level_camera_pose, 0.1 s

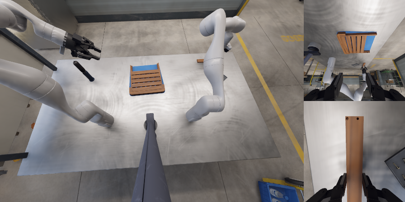R 570 759 730, 0 100 0, 4 0 -100, 34. L -332 463 487, 75 66 5, -6 0 100, 53. Camera 800, 0 93 36, 100 0 0
R642690433500600500504500400034 L417616372575566505494500600053

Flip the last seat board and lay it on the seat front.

R638683431495600500504501400023 L429618373584554505494500600057
